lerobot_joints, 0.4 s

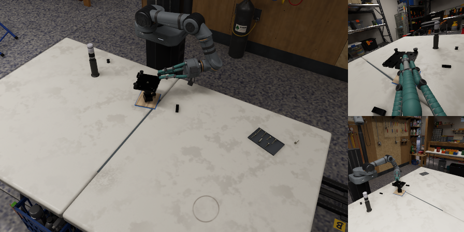R joints -17 -70 74 79 -99 134 80, 435 260 141, 70 -71 -5, -60 -63 50, 19. Torso joints 684. Base. Camera 1535 865 1098, -64 -30 -71, -46 89 4
{"j1.pos": -17.3, "j2.pos": -70.2, "j3.pos": 73.8, "j4.pos": 79.2, "j5.pos": -98.5, "j6.pos": 133.5, "j7.pos": 80.5, "grip.pos": 15, "t1.pos": 683.8, "forward.pos": 0.0, "left.pos": 0.0, "turn_left.pos": 0.0}

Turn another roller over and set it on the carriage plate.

{"j1.pos": -17.1, "j2.pos": -70.4, "j3.pos": 73.6, "j4.pos": 79.2, "j5.pos": -98.5, "j6.pos": 133.5, "j7.pos": 80.4, "grip.pos": 23, "t1.pos": 683.9, "forward.pos": 0.0, "left.pos": 0.2, "turn_left.pos": 0.0}
